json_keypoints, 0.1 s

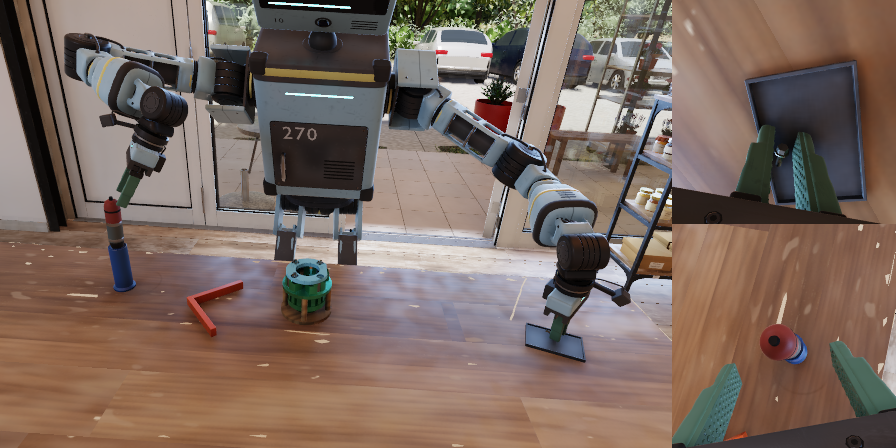R 422 -398 231, 22 -45 -87, -90 -43 0, 72. L 527 552 19, -9 10 -99, 71 -70 -13, 17. Base. Camera 1282 64 609, -90 0 -44, -3 100 5
{"right": {"points": [396.2, -344.4, 334.7, 463.7, -378.2, 230.6, 380.4, -417.9, 230.4]}, "left": {"points": [537.7, 540.0, 137.5, 539.8, 538.8, 16.1, 514.0, 564.2, 20.9]}, "base": [0.0, 0.0, 0.000]}

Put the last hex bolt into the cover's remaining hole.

{"left": {"points": [537.7, 539.0, 137.5, 534.0, 543.6, 17.2, 519.9, 557.5, 19.8]}}
